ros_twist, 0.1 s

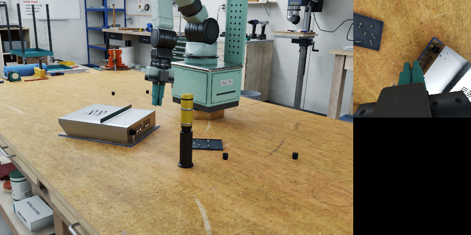R 379 149 908, 17 4 -99, 95 -28 15, 6. Camera 1094 1133 1217, -61 -74 -29, -77 63 1

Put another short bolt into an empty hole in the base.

twist: {linear: {x: 0.014, y: -0.108, z: -0.032}, angular: {x: -0.20, y: 0.21, z: 0.83}}
gripper: {position: 0.000}
